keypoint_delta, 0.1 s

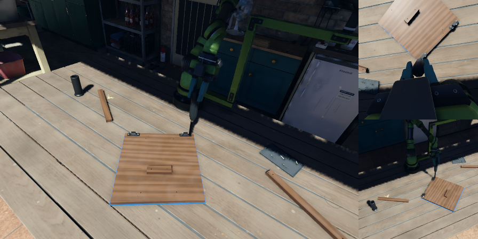R 90 380 620, -20 93 -30, -84 0 54, 29. Camera 593, 5 62 78, 100 -8 0

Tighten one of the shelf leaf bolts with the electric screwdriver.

R500503501477499514523499484
